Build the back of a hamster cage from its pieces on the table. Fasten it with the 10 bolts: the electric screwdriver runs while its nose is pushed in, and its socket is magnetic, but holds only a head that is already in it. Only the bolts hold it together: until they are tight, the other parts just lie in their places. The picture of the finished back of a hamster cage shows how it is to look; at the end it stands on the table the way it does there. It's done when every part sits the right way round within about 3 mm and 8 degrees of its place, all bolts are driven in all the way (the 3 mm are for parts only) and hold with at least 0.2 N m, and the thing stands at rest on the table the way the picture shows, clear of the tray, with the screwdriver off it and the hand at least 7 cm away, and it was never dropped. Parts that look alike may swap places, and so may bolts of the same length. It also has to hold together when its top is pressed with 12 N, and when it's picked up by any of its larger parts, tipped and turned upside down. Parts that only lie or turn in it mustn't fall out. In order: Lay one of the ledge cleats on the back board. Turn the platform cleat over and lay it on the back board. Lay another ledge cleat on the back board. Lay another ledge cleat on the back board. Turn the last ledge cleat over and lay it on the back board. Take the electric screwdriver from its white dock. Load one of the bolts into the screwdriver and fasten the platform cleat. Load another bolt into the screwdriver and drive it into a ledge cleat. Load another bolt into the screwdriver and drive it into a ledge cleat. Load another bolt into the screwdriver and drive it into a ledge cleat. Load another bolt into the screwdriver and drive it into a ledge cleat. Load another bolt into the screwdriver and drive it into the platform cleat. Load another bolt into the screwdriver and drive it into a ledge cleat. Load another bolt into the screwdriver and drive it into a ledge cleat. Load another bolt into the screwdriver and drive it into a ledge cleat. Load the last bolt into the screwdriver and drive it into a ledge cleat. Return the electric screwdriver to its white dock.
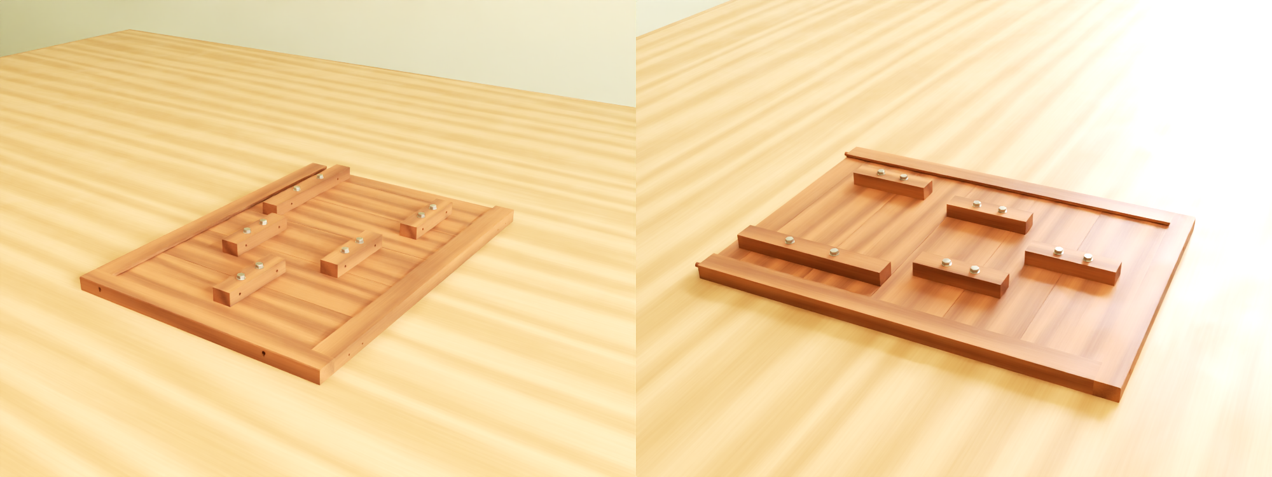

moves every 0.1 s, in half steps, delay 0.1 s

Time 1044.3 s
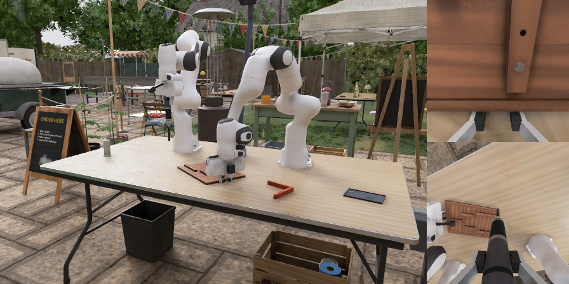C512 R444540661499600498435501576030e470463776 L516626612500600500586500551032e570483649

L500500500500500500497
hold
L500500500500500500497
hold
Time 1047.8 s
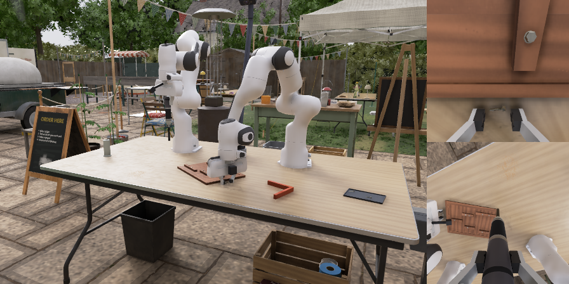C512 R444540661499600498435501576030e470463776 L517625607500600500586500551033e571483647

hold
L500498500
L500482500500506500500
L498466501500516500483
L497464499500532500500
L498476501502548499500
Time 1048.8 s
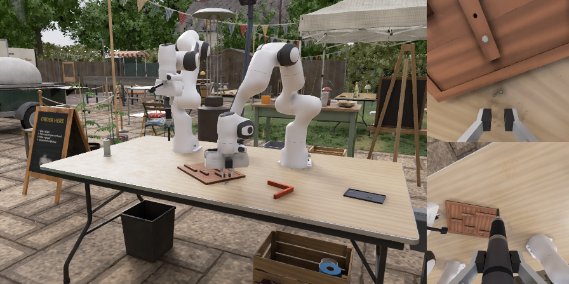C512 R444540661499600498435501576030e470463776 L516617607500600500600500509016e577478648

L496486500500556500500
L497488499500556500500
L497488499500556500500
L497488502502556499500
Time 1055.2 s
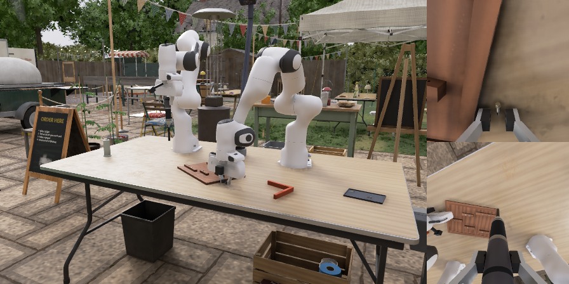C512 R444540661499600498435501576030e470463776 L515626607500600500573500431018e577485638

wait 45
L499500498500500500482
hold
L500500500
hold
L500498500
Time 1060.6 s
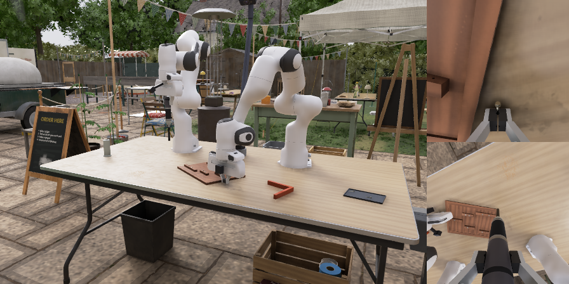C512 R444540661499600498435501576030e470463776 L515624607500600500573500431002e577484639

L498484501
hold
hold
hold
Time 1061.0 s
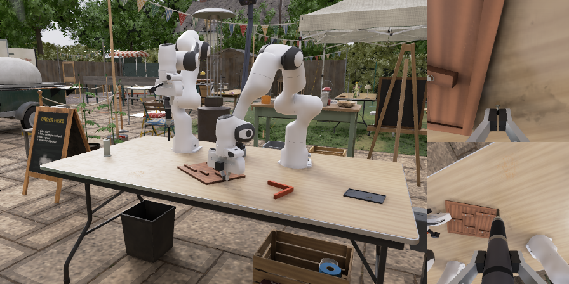C512 R444540661499600498435501576030e470463776 L515621607500600500573500431002e579482641

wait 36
L501504502
L501512502
L501516502
L500514500
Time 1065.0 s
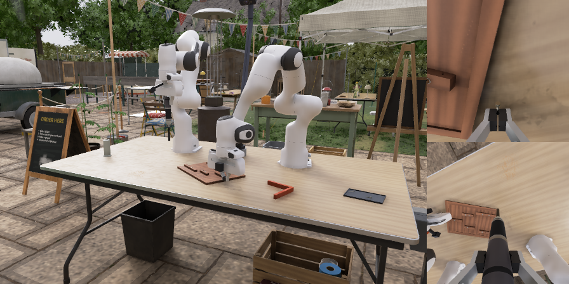C512 R444540661499600498435501576030e470463776 L515622607500600501573500431002e579482640

L499508498498500501500
L499506498
L500506500
L500506500
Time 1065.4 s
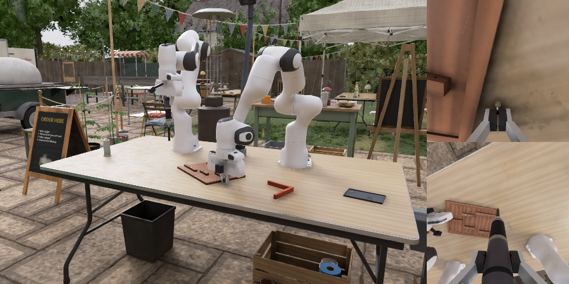C512 R444540661499600498435501576030e470463776 L515624607500600500573500431002e577484639

L501506502
L500504500500500500514
L500502500500500500512
hold
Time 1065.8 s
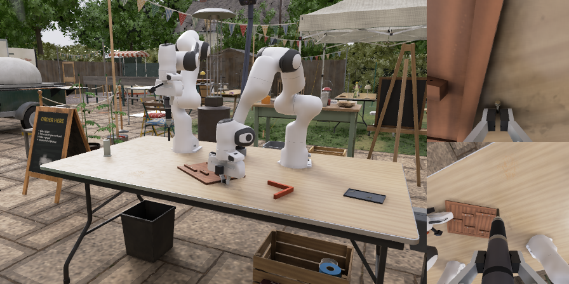C512 R444540661499600498435501576030e470463776 L515625607500600500573500432013e577485639

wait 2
L501500502
hold
L501502502
hold
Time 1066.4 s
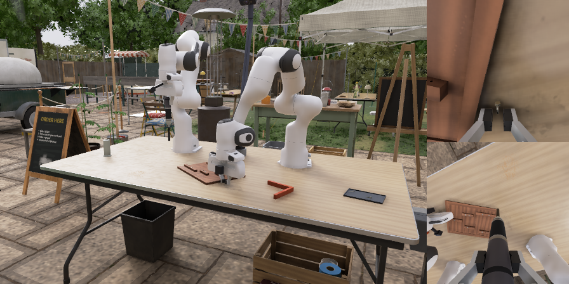C512 R444540661499600498435501576030e470463776 L515625607500600500573500432014e577485639

L503502501
hold
hold
hold
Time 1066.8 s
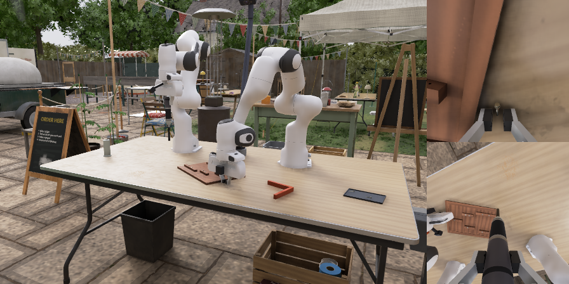C512 R444540661499600498435501576030e470463776 L516626607500600500573500431014e577485639

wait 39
L500500500500500500486
hold
hold
hold
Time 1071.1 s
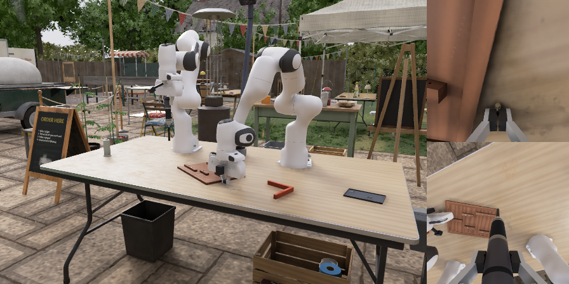C512 R444540661499600498435501576030e470463776 L515626607500600500573500432002e577485639

L500496500
L500490500
L499482498
L500476500
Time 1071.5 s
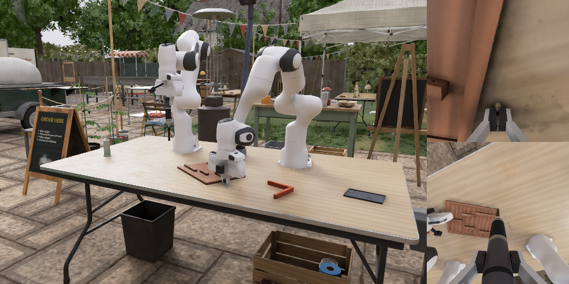C512 R444540661499600498435501576030e470463776 L515624607500600500573500431002e578483640

L502478499
L502488499
hold
hold
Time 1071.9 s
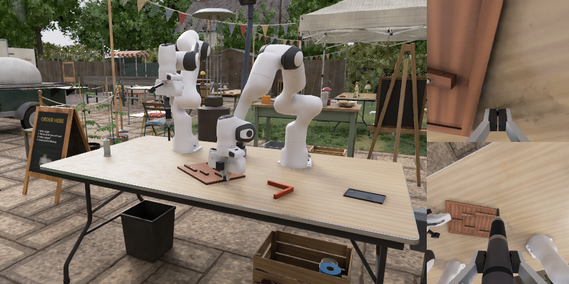C512 R444540661499600498435501576030e470463776 L516621607500600500573500432002e579481641

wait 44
R503498498 L500496500
R522494487 L503474494504492507500
R547492473 L507448484509480516500
R572488461501500502500 L520426470520462526500
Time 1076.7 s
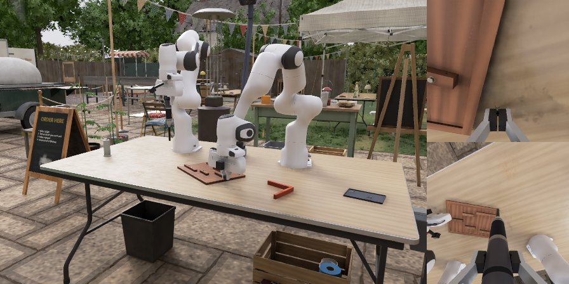C512 R448539659500600498435501576030e470463775 L516617606497600501576503435002e584479642

R587486454 L530422464529446534500
R595484452 L533430462537440536500
R594486450 L531444473543442535500
R593486448 L528460484548444535500e586500478
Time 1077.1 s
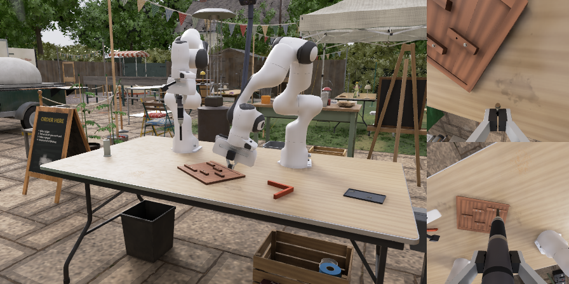C512 R463537651498600499435500576030e468462769 L521604601474596513589529465002e598474642

R593488448 L525470492553446532500
R594490450 L523482500559448530500
R594492450 L523490503561452529500
R595492449 L524496509564456527500
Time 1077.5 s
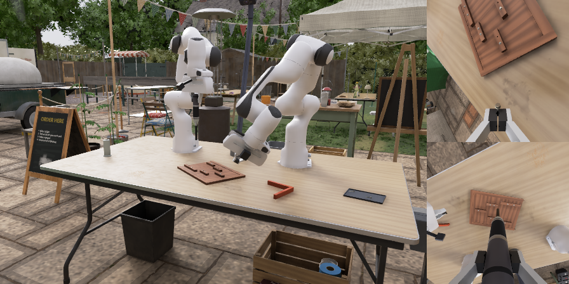C512 R483535640498600499435500576030e464462757 L526597599445578529583553516002e614474637

R595492449 L522494515570462524500
R597494448 L521496520573466522500e571546463
R597498448 L520498526575470521500
R595502449 L517500537577476520500
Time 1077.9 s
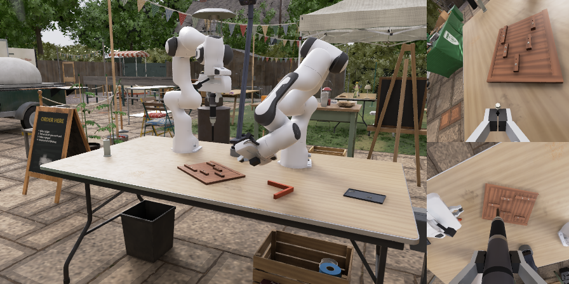C512 R504533630498600499435500576030e459465740 L531596602423549540562546563002e629482630

R594502450 L513500546576482519500
R585506455 L502500552568488518500
R573512462 L491498552557494515500
R546520476 L481496539536498509500
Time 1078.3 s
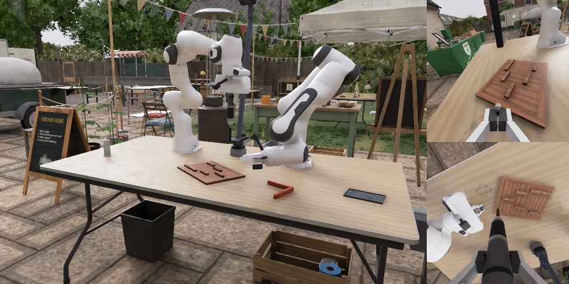C512 R523534620499600499435500576030e459474721 L533596611412515545547512588002e640493623

R521522488 L476494523
R502514496 L484494512
hold
hold
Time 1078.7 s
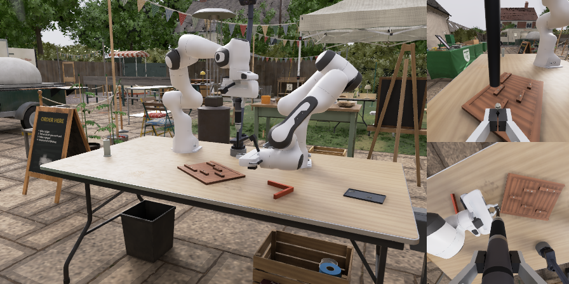C512 R529538616499600499435500576030e461478715 L529595617411504546546500589002e641498620

R500496500
hold
R500498500
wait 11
R500500500
R499516503e493502495
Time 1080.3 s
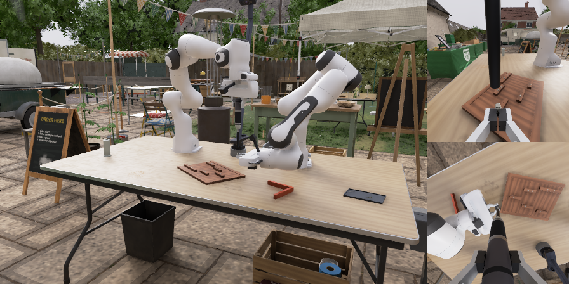C512 R529538616499600498435501576030e461478715 L529595617411504546546500589002e640498620

R497532506
R496534505
R498520501
R500512500
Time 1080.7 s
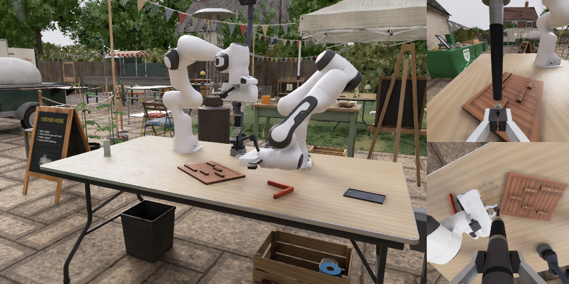C512 R529544617499600499435501576030e460478715 L529595617411504546546500589002e640498620

R500510500
hold
R498504501
hold
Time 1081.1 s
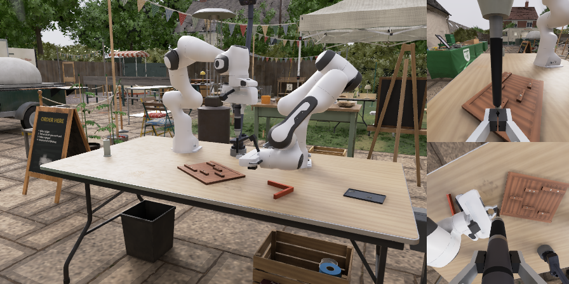C512 R529545617499600498435501576030e460479715 L529596617411504546546500589002e640498620

hold
hold
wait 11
R504502500
R511502498501496502500
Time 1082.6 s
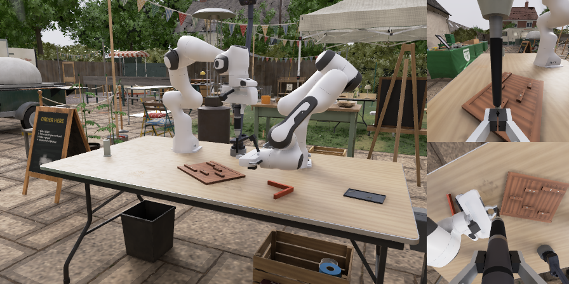C512 R529545617499600498435501576030e460478715 L529595617411504546546501589002e640498620

R509502499500460500500
R501500502502416499500
R497498502501394497500
R500498500502390499500e478508490
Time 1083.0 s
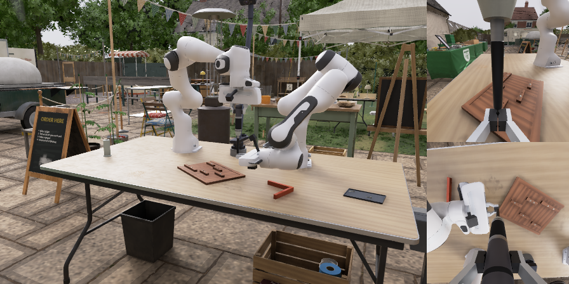C512 R530546617499600498406500534030e458479713 L529595617411504546546501589001e640498620

R502498499502392499500
R502498499502402499500
R500498500502474499500
R502498499502560499500
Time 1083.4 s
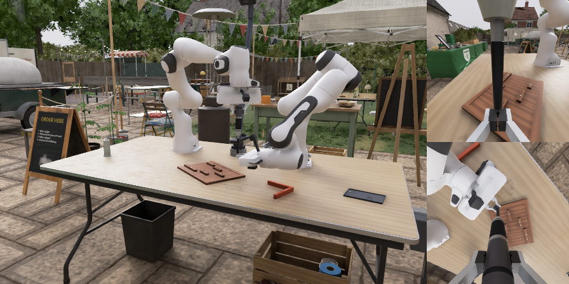C512 R530546617500600498403500477030e456481711 L529595617411504546546501589001e640498620

R502500499502604499500e514494508
R503500501500610500500
R501500502500608500500
R501498502500604500500
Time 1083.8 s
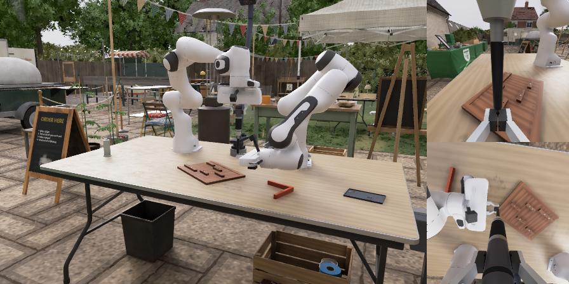C512 R530546617499600498411500545030e459480713 L529595617411504546546501589001e640498620

R501498502501568497500
R501498502502526499500
hold
hold
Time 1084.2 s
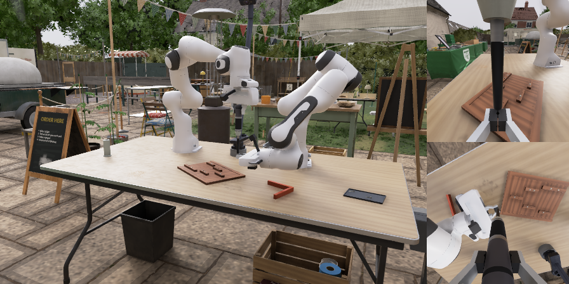C512 R530546617498600499436500577030e461479714 L529595617411504546546500589001e640498620

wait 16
R501500502
R501502502 L499500498500500500515
hold
L500500500
